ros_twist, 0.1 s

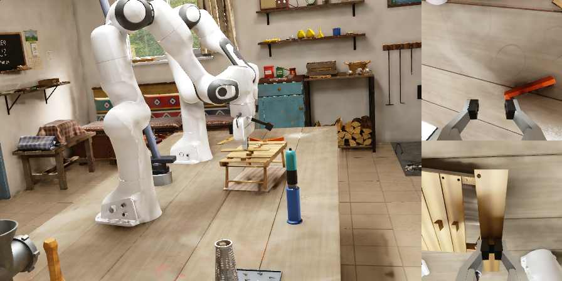R 390 -114 175, 0 -1 -100, -3 -100 1, 7. L 275 567 134, -9 -25 -96, -15 96 -23, 36. Camera 720 -1784 579, -26 94 -22, 97 24 -9

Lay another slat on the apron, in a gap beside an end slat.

right_twist: {linear: {x: -0.016, y: 0.222, z: -0.008}, angular: {x: 0.01, y: 0.03, z: -0.15}}
right_gripper: {position: 0.000}
left_twist: {linear: {x: -0.128, y: 0.131, z: -0.032}, angular: {x: 0.01, y: 0.28, z: 0.90}}
left_gripper: {position: 0.036}
